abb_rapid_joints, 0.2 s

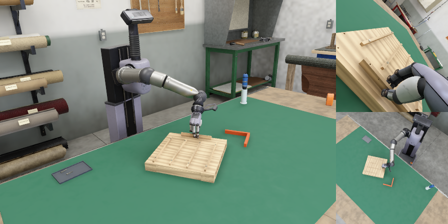R joints 104 18 46 58 -96 -80 115, 635 -222 55, 2 -8 -100, 27 -96 8, 4, tips 13 31 105, 20 47 105, 6 47 106, -8 35 49. Torso joints 673. Base. Camera 1243 -1250 654, -56 74 -37, 81 59 -4
MoveAbsJ [103.5,17.5,45.8,58.3,-96.5,-79.6,115.3], vmax, fine, tool0;
g_MoveTo 3.6;
Set_thumb [12.7,30.9,104.8];
Set_index [19.8,47.3,105.4];
Set_middle [5.6,47.1,105.6];
Set_ring [-8.4,35.1,49.4];
Set_torso [673.0];
Set_base [0.0,0.0,0.0];

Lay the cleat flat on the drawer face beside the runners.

MoveAbsJ [103.2,17.5,45.6,58.2,-96.5,-79.3,115.5], vmax, fine, tool0;
g_MoveTo 0.0;
Set_thumb [13.6,36.8,102.8];
Set_index [19.3,43.9,104.2];
Set_middle [5.1,43.7,103.6];
Set_ring [-8.3,34.6,49.9];
Set_base [0.0,0.1,0.0];
